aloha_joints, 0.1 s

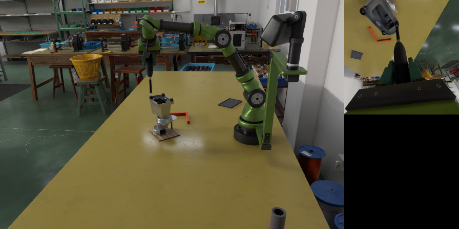R joints -10 27 5 55 -74 116 45, 492 -12 371, 17 -52 -84, 96 28 2, 37. Camera 173 1244 648, 16 -91 -39, -99 -16 -4
[-0.170, 0.464, 0.085, 0.960, -1.296, 2.032, 0.785, 0.39]

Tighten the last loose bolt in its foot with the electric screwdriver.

[-0.146, 0.452, 0.099, 1.000, -1.258, 1.985, 0.821, 0.00]
